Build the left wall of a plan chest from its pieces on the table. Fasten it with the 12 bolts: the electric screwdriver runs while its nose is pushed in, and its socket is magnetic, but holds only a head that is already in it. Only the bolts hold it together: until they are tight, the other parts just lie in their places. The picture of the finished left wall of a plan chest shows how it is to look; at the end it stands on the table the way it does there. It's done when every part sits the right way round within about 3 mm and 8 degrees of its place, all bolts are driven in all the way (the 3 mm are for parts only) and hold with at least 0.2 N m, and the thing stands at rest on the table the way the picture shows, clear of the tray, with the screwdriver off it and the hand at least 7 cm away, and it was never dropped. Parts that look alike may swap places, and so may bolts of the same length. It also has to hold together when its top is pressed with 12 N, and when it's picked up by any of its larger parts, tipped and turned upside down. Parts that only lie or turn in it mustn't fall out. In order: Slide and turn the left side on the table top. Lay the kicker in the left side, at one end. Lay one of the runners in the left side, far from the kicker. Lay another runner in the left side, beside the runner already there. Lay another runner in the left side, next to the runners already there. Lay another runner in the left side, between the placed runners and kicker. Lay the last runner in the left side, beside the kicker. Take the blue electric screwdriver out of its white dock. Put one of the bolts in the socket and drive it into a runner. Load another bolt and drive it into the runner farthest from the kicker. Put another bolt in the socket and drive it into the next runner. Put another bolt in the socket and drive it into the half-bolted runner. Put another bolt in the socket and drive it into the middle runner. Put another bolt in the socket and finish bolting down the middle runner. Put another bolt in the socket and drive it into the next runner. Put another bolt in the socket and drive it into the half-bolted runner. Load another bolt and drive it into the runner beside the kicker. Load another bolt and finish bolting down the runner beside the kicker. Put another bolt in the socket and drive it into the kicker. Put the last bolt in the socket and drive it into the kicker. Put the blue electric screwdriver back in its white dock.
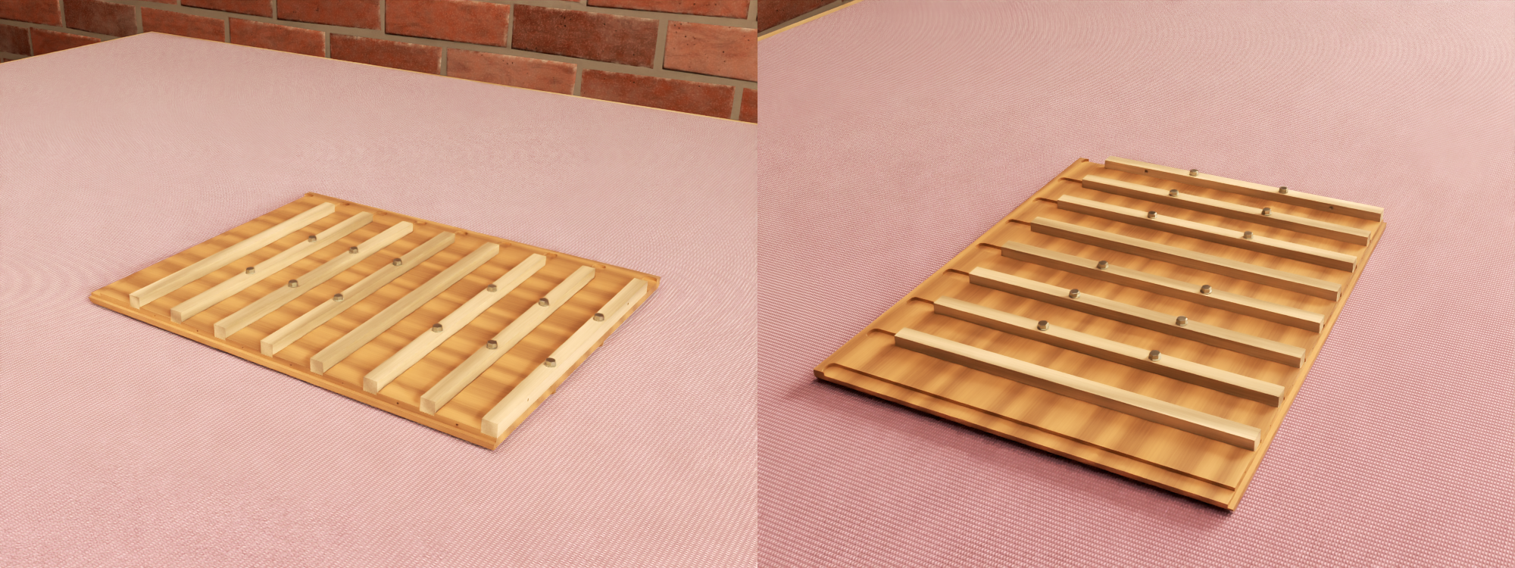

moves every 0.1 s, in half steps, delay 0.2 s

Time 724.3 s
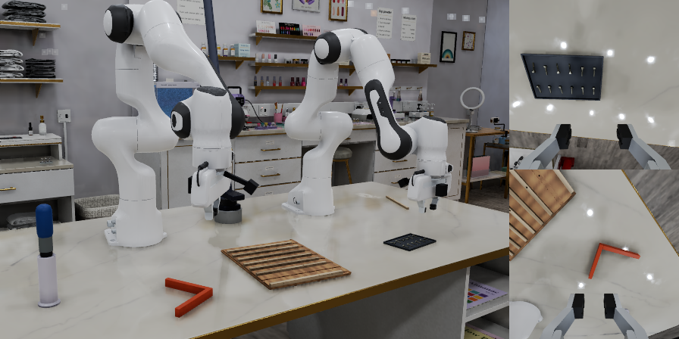C510 R476583543500600501479501402022e421467626 L640605654500600500576500565052e575474707

L540500604500520500500
L534502604500520500500
L531502604500520500500
L525504606501518499500
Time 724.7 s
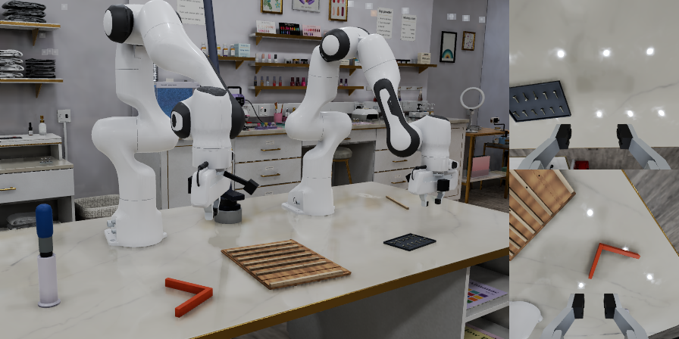C510 R476583543500600501479501402022e421467626 L650605675500600500586500551052e580471715

L521502607501516499500
L515504610500516500500
L509504610500516500500
L502504611501514501500
